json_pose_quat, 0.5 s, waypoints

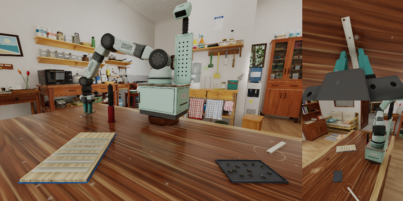R 183 -543 22, 0 0 -100, 35 -94 0, 26. Camera 739 405 270, -82 -55 -16, -56 83 1
{"arm": {"position": [0.183, -0.543, 0.022], "rotation": [0.000, -0.984, -0.176, 0.001], "gripper": 0.026}}

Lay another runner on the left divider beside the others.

{"arm": {"position": [0.184, -0.543, 0.015]}}
